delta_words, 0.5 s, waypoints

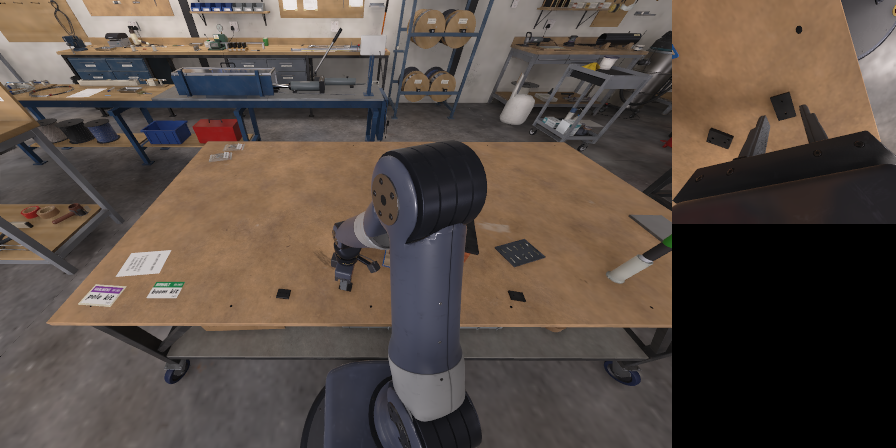R 33 650 386, 0 100 0, -25 0 -97, 45. Base. Head 0 45. Camera 698, 0 71 70, 100 0 0

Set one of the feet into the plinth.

R right 3 down 31 tipaway 0 B500500500
